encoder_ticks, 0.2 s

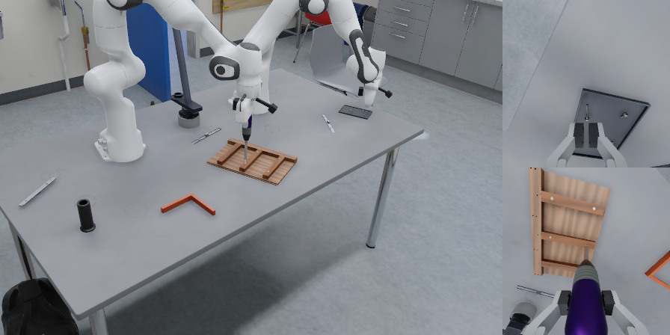R joints 16 2 22 136 -1 42 5, 457 -55 214, 1 0 -100, 55 -84 0, 35. L joints -27 32 -20 124 23 27 -30, 425 775 43, 0 0 -100, 58 -82 0, 6. Camera 1582 -1088 986, -61 58 -54, 67 74 4
2228,2067,2296,3594,2033,2529,2107,35,1741,2417,1825,3464,2314,2352,1710,6

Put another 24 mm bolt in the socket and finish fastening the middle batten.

2228,2069,2296,3596,2033,2525,2107,0,1741,2417,1825,3464,2314,2352,1710,8
